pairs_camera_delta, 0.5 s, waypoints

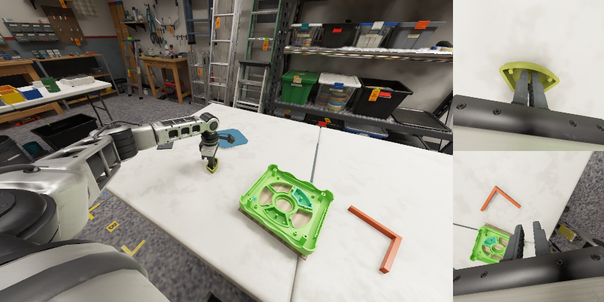R 434 107 168, 0 79 62, 0 62 -79, 17. L -65 60 680, 0 79 62, -18 61 -77, 5. Base. Head 30 38. Camera 484, 0 -79 -61

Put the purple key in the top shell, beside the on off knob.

R: position x=+0 y=+0 z=+0 | L: position x=+1 y=-39 z=-30 rotation rx=+0.1 ry=+4.5 rz=+3.5 grip=-5 | base forward=+0 left=+0 turn_left=+0.0 | head pan=-0.1 tilt=+0.0
